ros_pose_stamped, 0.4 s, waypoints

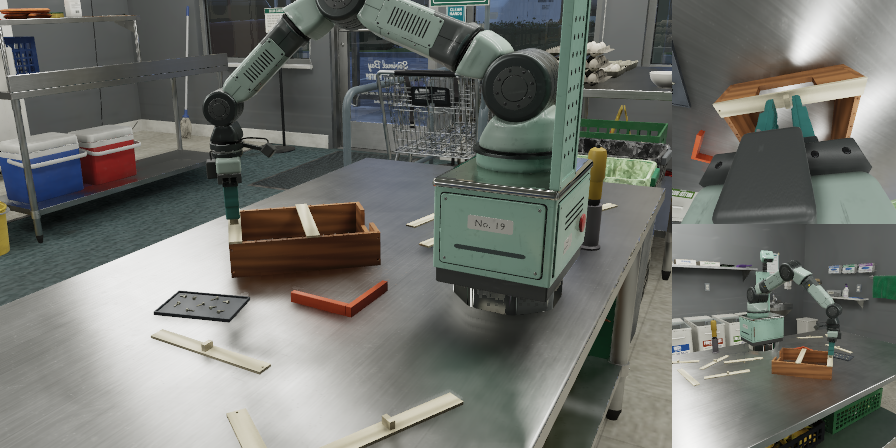R 572 98 108, 0 -1 -100, 66 -75 1, 24. Camera -332 1118 513, 51 -80 -31, -85 -53 -3
pose: {position: {x: 0.5720, y: 0.0982, z: 0.1078}, orientation: {x: 0.936, y: 0.352, z: -0.001, w: 0.006}}
gripper: {position: 0.0238}

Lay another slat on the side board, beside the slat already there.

pose: {position: {x: 0.5200, y: 0.2403, z: 0.1297}, orientation: {x: 0.881, y: 0.473, z: -0.001, w: 0.005}}
